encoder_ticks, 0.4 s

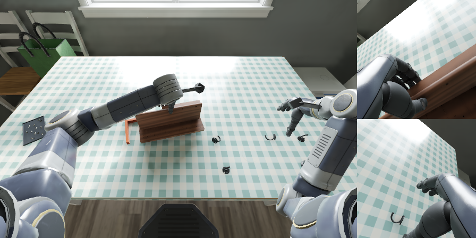R joints 56 35 -23 111 27 -105 -7, 441 -403 171, 0 0 -100, 99 -17 0, 96, tips 15 -12 123, 21 106 124, 4 106 125, -13 107 122, -28 104 102. L joints 17 67 -75 95 29 -99 77, 523 38 148, 0 0 -100, -98 -21 0, 24, tips 15 -28 124, 21 -66 126, 4 -67 126, -13 -66 122, -28 -62 110. Torso joints 531. Base. Head 0 53. Camera 108 -1 623, 60 0 -80, 0 -100 0
2690,2442,1787,3309,2359,857,1970,96,15,-12,123,21,106,124,4,106,125,-13,107,122,-28,104,102,2238,2808,1190,3133,2383,918,2919,24,15,-28,124,21,-66,126,4,-67,126,-13,-66,122,-28,-62,110,531,0,0,2048,2050,2652

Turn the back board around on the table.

2691,2440,1787,3310,2359,858,1969,96,15,-12,123,21,106,124,4,106,125,-13,107,122,-28,104,102,2158,2809,1228,3053,2351,782,3094,9,16,-60,111,20,-48,120,5,-57,123,-11,-62,120,-28,-62,110,531,0,0,2048,2050,2652
